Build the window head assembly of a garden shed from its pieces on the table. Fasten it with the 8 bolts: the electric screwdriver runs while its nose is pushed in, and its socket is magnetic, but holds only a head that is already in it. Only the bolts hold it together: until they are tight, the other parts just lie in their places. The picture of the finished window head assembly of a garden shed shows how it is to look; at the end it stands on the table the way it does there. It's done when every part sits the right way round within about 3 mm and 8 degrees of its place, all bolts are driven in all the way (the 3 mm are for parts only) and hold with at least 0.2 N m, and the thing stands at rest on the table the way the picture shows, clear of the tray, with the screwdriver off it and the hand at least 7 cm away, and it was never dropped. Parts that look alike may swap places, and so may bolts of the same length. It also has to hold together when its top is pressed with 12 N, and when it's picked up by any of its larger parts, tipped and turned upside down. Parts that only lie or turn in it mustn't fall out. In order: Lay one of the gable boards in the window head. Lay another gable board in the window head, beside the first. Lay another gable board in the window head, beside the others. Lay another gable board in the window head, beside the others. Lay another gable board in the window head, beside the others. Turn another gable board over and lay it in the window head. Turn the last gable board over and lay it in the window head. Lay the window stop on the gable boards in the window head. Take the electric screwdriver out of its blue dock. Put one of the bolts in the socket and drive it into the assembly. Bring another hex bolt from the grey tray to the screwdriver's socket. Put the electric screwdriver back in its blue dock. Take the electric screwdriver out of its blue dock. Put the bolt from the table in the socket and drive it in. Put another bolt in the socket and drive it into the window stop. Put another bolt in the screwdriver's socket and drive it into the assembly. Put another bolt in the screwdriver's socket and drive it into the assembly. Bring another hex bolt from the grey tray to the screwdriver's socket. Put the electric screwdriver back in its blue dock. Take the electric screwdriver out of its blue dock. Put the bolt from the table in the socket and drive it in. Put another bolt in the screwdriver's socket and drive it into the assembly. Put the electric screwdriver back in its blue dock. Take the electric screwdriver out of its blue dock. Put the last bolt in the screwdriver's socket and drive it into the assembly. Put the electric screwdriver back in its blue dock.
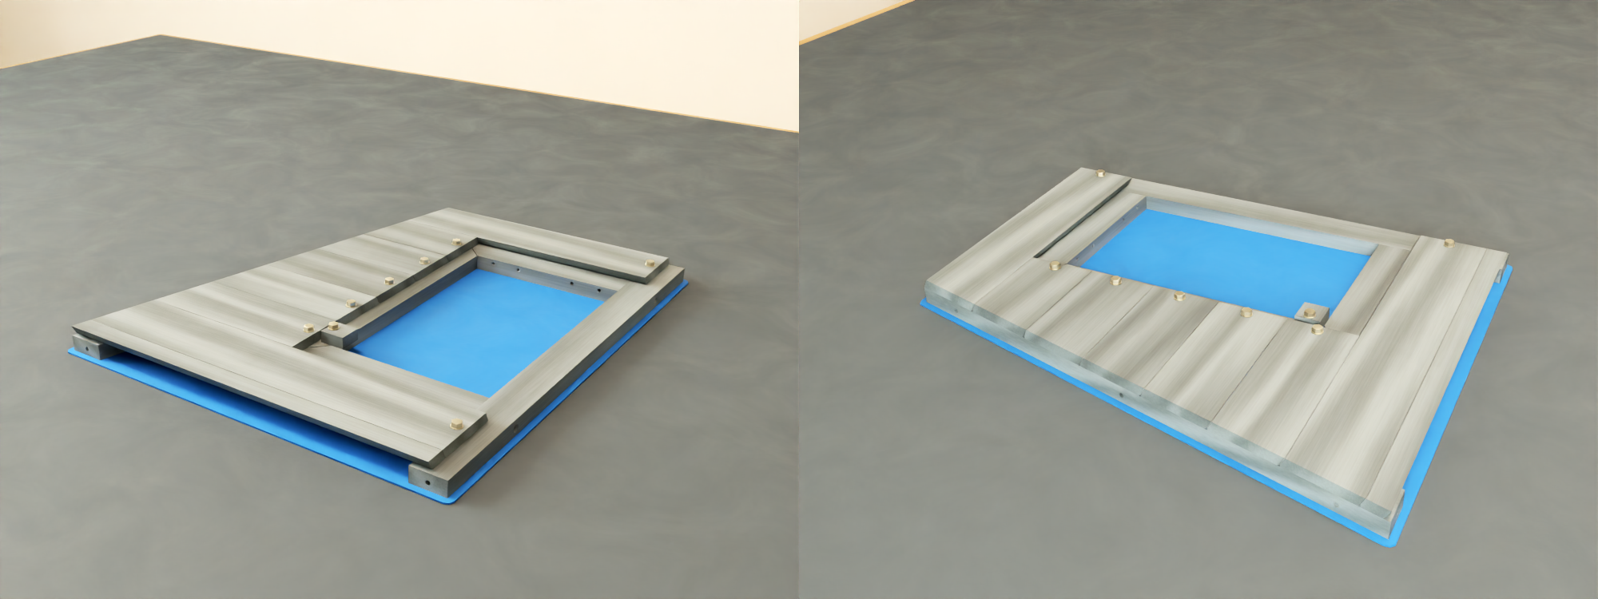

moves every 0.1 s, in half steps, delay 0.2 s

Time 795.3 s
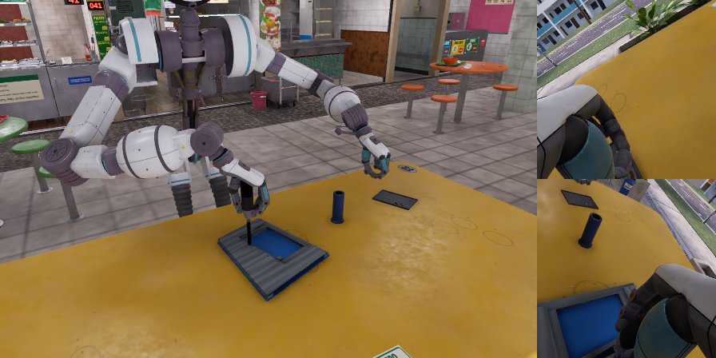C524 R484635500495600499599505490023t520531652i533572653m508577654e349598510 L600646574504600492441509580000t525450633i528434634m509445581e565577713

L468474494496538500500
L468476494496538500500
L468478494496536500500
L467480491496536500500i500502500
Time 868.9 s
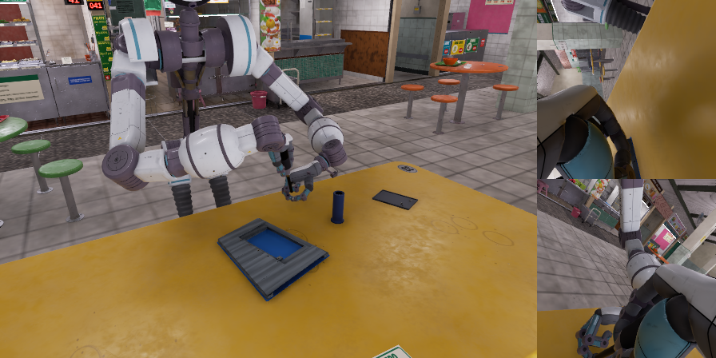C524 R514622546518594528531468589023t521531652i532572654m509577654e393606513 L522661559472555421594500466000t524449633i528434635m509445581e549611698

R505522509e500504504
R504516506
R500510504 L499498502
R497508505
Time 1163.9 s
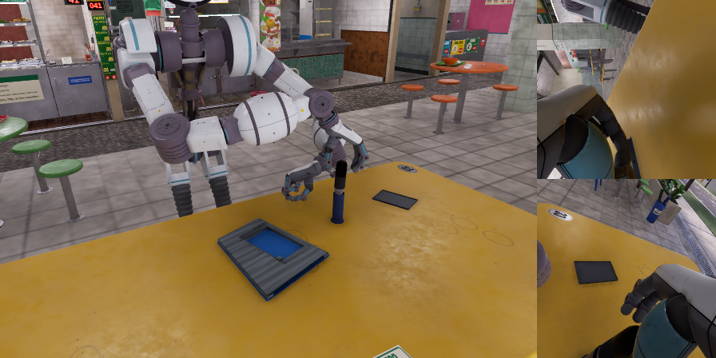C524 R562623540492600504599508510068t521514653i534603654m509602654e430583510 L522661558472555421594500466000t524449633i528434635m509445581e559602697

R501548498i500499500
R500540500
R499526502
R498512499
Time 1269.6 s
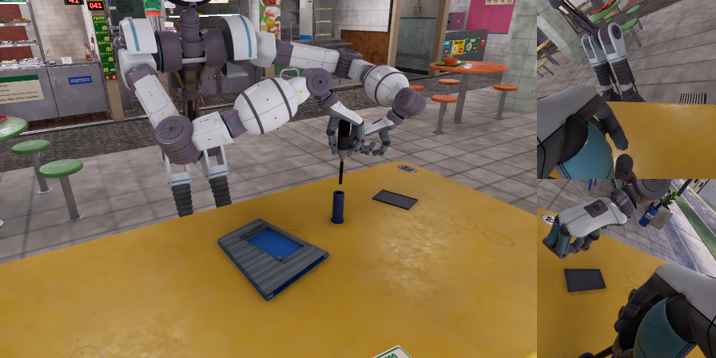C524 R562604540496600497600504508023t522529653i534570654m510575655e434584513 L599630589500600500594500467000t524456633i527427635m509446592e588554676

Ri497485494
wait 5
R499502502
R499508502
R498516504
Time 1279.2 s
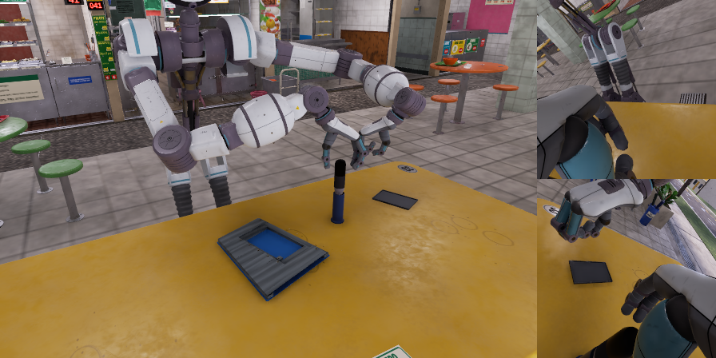C524 R561614541496600496600504508072t521511653i533603654m509603654e431590515 L599630589500600500594500467000t524456633i527427635m509446592e588554676

R500480500
hold
hold
hold
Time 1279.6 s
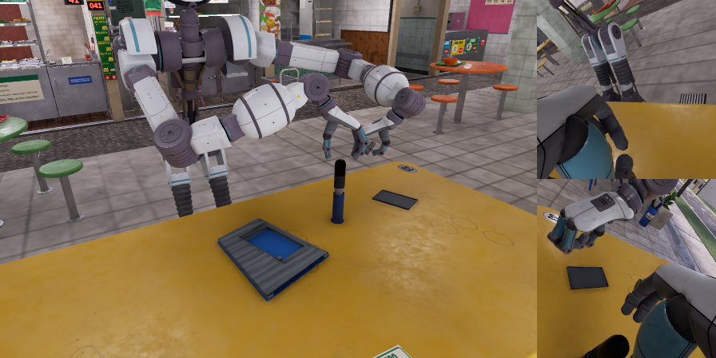C524 R561608542496600496600504508070t521513653i533603654m509603654e432587514 L599630589500600500594500467000t524456633i527427635m509446592e588554676

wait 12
R500498500
hold
hold
hold
hold
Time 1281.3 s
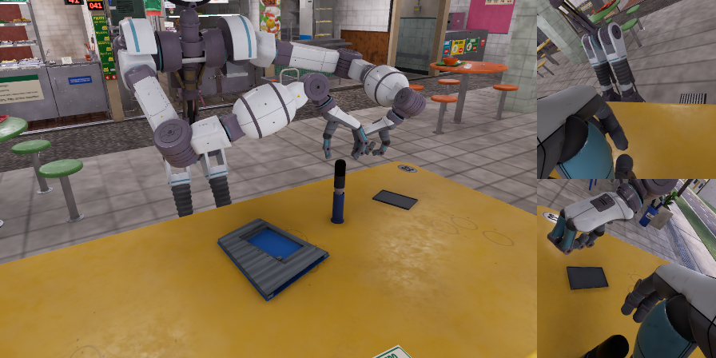C524 R561608542496600496600504508070t521513653i533603654m509603654e432587514 L599630589500600500594500467000t524456633i527427635m509446592e588554677

hold
hold
hold
hold
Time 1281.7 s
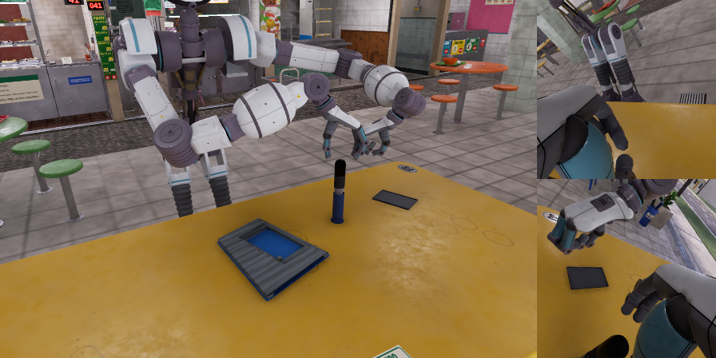C524 R561608542496600496600504508070t521513653i533603654m509603654e432587514 L599630589500600500594500467000t524456633i527427635m509446592e588554677

hold
hold
hold
hold
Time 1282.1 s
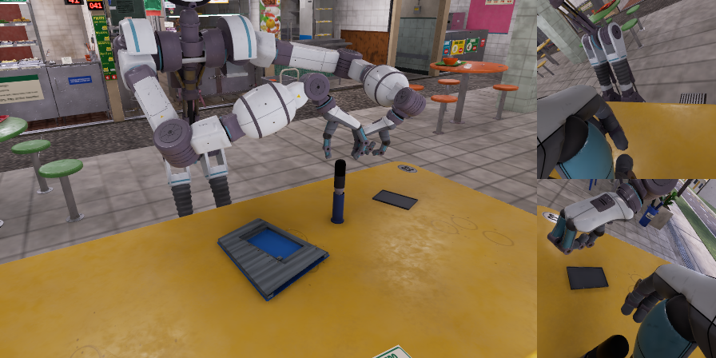C524 R561608542496600496600504508070t521513653i533603654m509603654e432587514 L599630589500600500594500467000t524456633i527427635m509446592e588554676

done
